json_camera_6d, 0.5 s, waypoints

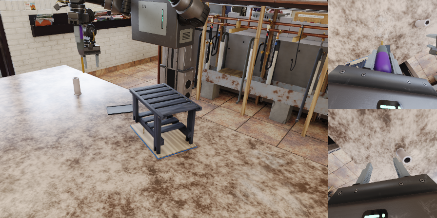R -440 -264 1504, -3 90 44, -85 21 -49, 59. L -392 -326 1144, -7 89 45, 5 -44 89, 33. Base. Camera 624, 3 -90 -44
{"right": {"position": [-0.440, -0.264, 1.504], "rotation": [0.533, 0.391, -0.751, -0.846, 0.211, -0.490], "gripper": 0.059}, "left": {"position": [-0.392, -0.326, 1.144], "rotation": [-0.996, -0.089, 0.014, 0.052, -0.444, 0.895], "gripper": 0.033}, "base": [0.000, 0.000, 0.000]}

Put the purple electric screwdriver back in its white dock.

{"right": {"position": [-0.442, -0.270, 1.515], "rotation": [0.514, 0.395, -0.761, -0.857, 0.204, -0.473], "gripper": 0.060}, "left": {"position": [-0.402, -0.333, 1.154], "rotation": [-0.994, -0.105, 0.029, 0.073, -0.441, 0.895], "gripper": 0.000}, "base": [-0.001, 0.000, -0.305]}
